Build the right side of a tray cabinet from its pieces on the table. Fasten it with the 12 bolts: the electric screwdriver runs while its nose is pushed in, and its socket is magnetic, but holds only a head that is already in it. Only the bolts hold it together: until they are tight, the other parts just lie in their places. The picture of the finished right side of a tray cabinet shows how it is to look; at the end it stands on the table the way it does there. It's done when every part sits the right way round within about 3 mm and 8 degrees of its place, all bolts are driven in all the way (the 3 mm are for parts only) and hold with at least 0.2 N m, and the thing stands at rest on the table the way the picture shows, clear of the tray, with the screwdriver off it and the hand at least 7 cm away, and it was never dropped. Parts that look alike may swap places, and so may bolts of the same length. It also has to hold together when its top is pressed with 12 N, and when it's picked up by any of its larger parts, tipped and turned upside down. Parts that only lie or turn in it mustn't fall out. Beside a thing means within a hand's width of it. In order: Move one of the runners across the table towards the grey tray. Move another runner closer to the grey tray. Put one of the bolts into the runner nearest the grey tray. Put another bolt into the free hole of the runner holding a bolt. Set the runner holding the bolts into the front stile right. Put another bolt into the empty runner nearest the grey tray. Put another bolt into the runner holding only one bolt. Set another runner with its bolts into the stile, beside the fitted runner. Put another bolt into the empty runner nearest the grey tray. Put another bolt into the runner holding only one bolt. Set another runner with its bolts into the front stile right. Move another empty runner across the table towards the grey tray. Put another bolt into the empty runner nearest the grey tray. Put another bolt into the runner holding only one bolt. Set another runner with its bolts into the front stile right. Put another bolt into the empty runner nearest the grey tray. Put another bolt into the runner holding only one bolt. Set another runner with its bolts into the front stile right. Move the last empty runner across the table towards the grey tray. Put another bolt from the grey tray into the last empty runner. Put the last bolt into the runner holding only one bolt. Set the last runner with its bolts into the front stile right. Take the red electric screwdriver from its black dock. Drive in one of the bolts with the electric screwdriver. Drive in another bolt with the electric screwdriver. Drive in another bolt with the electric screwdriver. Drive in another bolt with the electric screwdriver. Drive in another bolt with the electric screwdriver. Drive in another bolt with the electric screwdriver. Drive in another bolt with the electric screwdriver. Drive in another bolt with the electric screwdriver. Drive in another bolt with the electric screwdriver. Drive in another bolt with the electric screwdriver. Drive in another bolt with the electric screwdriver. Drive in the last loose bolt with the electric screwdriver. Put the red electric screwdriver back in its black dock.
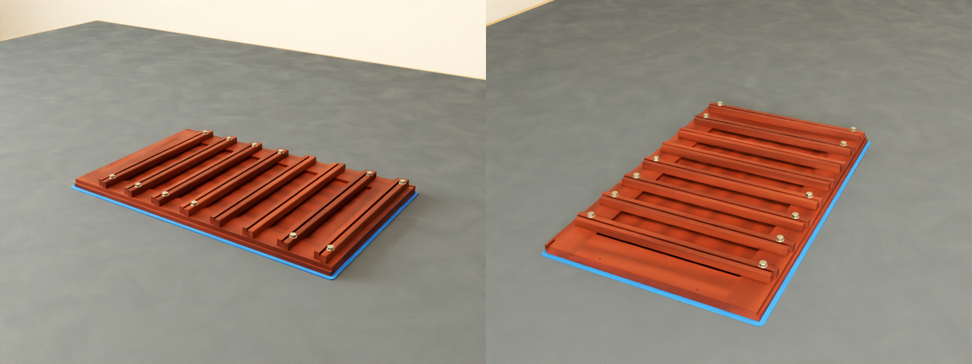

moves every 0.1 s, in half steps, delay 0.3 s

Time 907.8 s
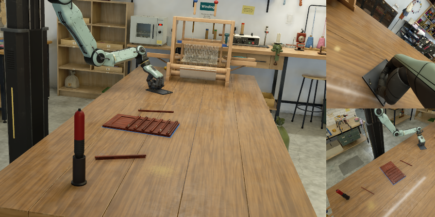C516 R497644840498600502593502464000t523549628i525564630m508553579r486550570e410589783

hold
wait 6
R500496497499500501500
R502486493497498503500
R505478479494492511500
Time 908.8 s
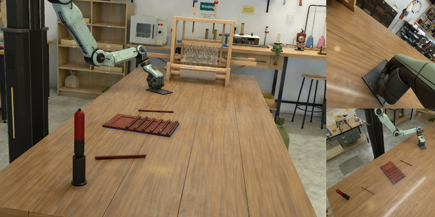C516 R497644840498600502593502464000t523549628i525564630m508554576r486552568e410589783

R511480456490482524500
R517480437485472534500
R520478426485464539500
R519474421489462541500
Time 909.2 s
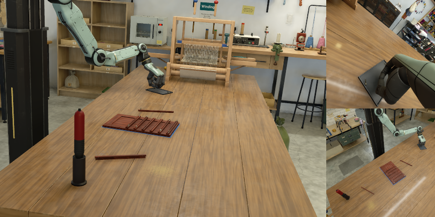C516 R497641837492600498595507468000t523549628i525564630m508554576r486552568e411588783

R516476418493460542500
R515478417498456541500
R515484417502456537500
R515488417508456534500
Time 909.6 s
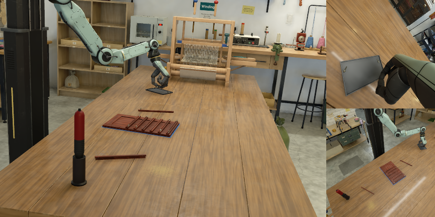C516 R501635817464591481593536496000t523549628i525564630m508554576r486552568e423584777

R513492415513454531500
R513494415519452529500
R513498415522452526500
R516498416525454520500
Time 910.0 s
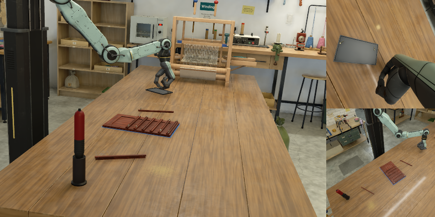C516 R503632801450582471579556524000t523549628i525564630m508554576r486552568e431581771

R513502415529454516500
R511506415532454511500
R511508415535454505500
R511514415537456501500
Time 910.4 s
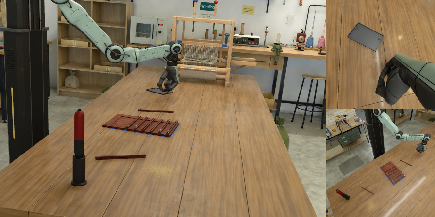C516 R506632780448579466549559564000t523549628i525564630m508554576r486552568e441577757

R511520415538458497500
R511524415540460492500
R509526417541462485500
R508528421539466480500
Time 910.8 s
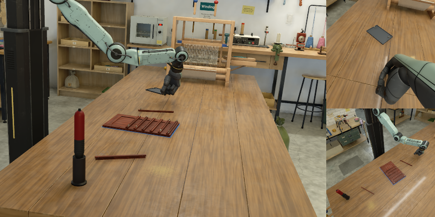C516 R509634764456585472525542588000t523549628i525564630m508554576r486552568e444576747

R506528428534470478500
R504526446526478484500
R504526472513488490500
R502522490504496496500t500503499i500498499
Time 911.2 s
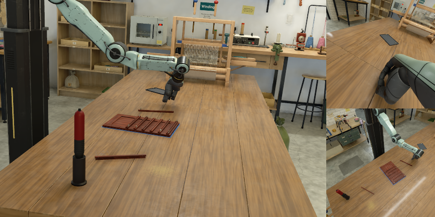C516 R511641747473596490501511599000t523549628i525564630m508554576r486552568e446573733

R500510497t500501500i500499500
R500502500t500499500i500501500
hold
Rt500498500i500502500
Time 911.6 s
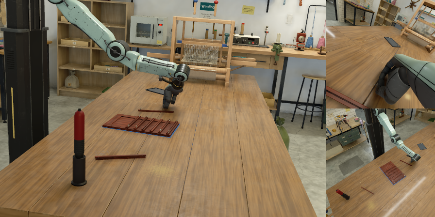C516 R512646742479598497494501600000t523549628i525564630m508554576r486552568e448570727

Rt500497500i500503500m500499502r500499502
Rt500495500i499504500m500499506r500498505
Ri499504500m500500507r500497508
Rm500500507r500498508
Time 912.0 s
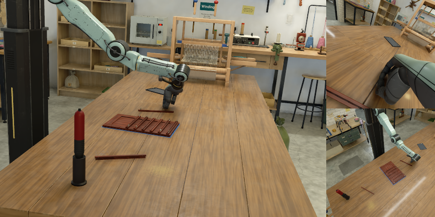C516 R512646742479598497494502600000t523548628i525566630m508554576r486552568e448570727

Rm500499506r500499506
Rm500498505r500500504
Rt500499501m499499504
Rm499501503
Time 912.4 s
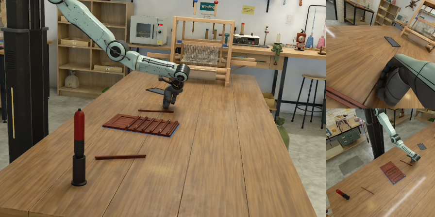C516 R512646742479598497494502600000t523543628i524570630m508553584r486549576e448570727

R503498500
R506496500m500501501
R507496499
R506498500
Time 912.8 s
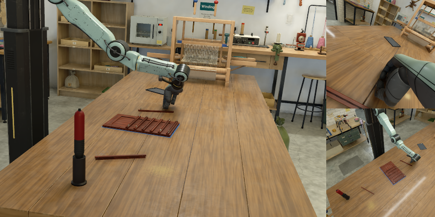C516 R512646742479598497494502600000t523542629i524570630m508552589r486549579e448570727

hold
hold
hold
hold
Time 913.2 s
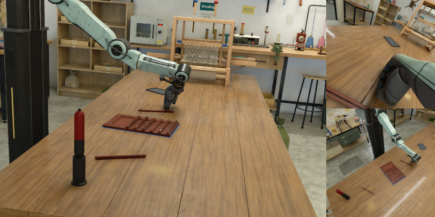C516 R513645742479598497494502600000t523542629i524570630m508553590r486549579e450568727

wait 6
R500502500500496500500
R500504500500492500500
R499504501500490500500
R499502501500490500500
hold
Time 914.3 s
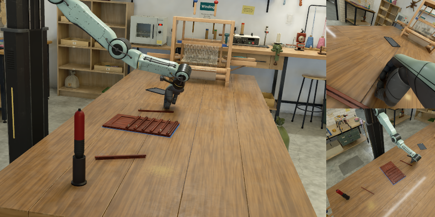C516 R513645742479598497492502600000t523542629i524570630m508553590r486549579e451567727

hold
hold
hold
hold
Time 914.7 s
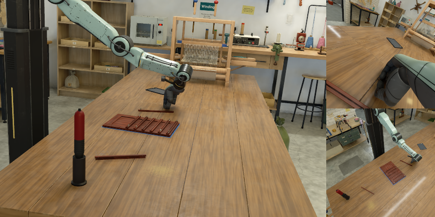C516 R513646742479598495487502599000t523542629i524570630m508553590r486549579e453564727

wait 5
Rt499503500i500497501
Rt500502499i500499500m500500499
Rt500503499i500498499m500500496r500500497
Rt500503499i500498499
Rm500500496r500500496
Ri500499500m500500496r500500497
Ri500499500r500501497
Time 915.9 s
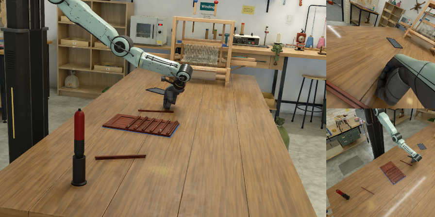C516 R513646742479598495487502599000t522545628i524569630m508553587r486549578e453564727

hold
Rm500500499
Ri500498499m500500499r500500499
Rt500501499
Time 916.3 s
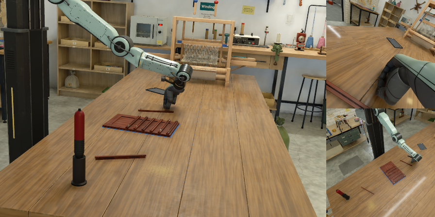C516 R513646742479598495487502599000t522547628i525567630m508553583r486550574e453564727

hold
hold
hold
hold
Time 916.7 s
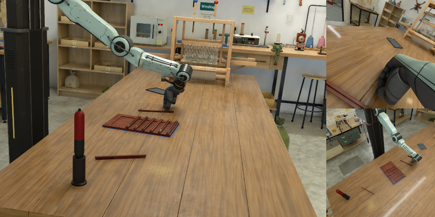C516 R513646742479598495487502599000t522546628i525567630m508553582r486550573e453564727

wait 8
R500488500t500502500
R501476499501500499500
R503474492502500490500
R506478486505502482500
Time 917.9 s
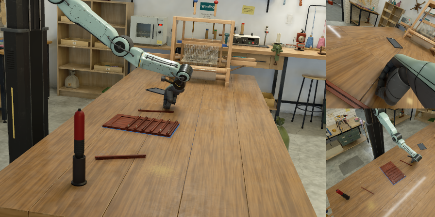C516 R513646742479598495487502599000t522546628i525567630m508553582r486550572e453564727

R506480483508502476500
R509480478509502469500
R511480473511502462500
R512484469510502455500
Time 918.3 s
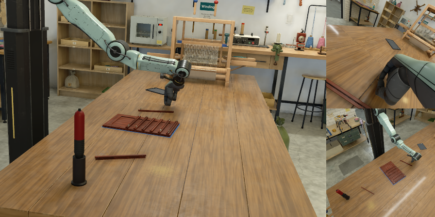C516 R514641741487599497487501599000t522547628i525567630m508553582r486550572e447571727

R512492466508502448500
R512500464506504445500
R512504464503506445500
R509508466503506448500
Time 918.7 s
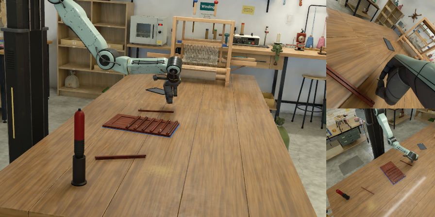C516 R519636734520598505489497599000t522547628i525567630m508553582r486550572e431585723

R506512472501506452500
R505516479498504463500
R502520487498502480500
R500518494
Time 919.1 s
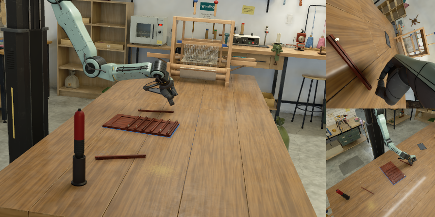C516 R522636728553585507491498600000t522547628i525567630m508553582r486550572e419593723

hold
hold
hold
R500500500
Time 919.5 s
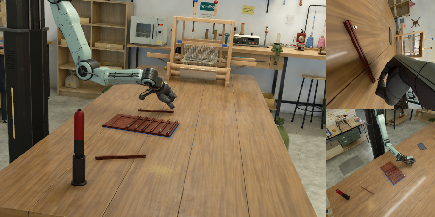C516 R523640724567574505493500600000t522547628i525567630m508553582r486550572e412596724

hold
hold
hold
hold
hold
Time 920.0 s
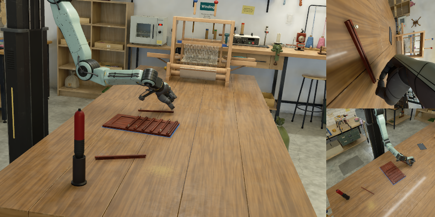C516 R523640724567575505493500600000t522547628i525567630m508553582r486550572e412596724

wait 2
R500500500500500503500
R503502500498500513500
R506502500500500520500
R506502500500500520500
R503504500498500516500
R500502500500500508500
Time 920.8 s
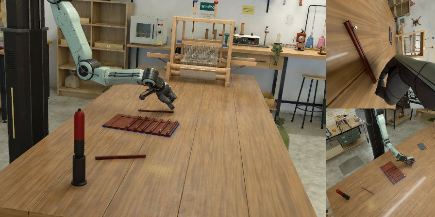C516 R523640724563577504493500600000t522547628i525567630m508553582r486550572e413596723

Rt501502499
hold
hold
hold
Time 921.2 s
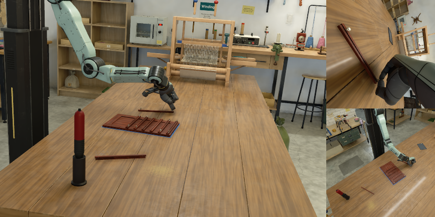C516 R524641724554584504493500600000t522547628i525567630m508553582r486550572e419593722

hold
hold
hold
hold
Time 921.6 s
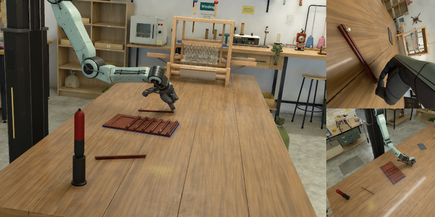C516 R524641724554584504493500600000t523547628i525567630m508553582r486550572e419593722

Rt500502499
hold
R500502500
R501506499
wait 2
R500500500
